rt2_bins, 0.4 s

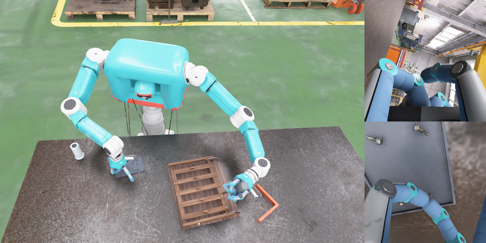R 505 -28 18, 0 -1 -100, 87 -50 0, 0, tips 0 -5 110, 88 0 115, 0 5 110, -91 0 113. L 627 490 200, 77 -63 -1, 58 70 41, 0, tips 0 3 115, 6 0 78, 0 -11 77, -8 0 77. Base. Camera 1047 340 1105, -65 -8 -76, -18 98 4

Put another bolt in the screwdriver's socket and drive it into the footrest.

0 128 128 128 128 128 128 255 128 128 128 128 128 128 128 128 128 128 128 128 128 128 128 128 128 128 250 128 128 128 129 128 129 128 129 128 128 128 128 128 128 128
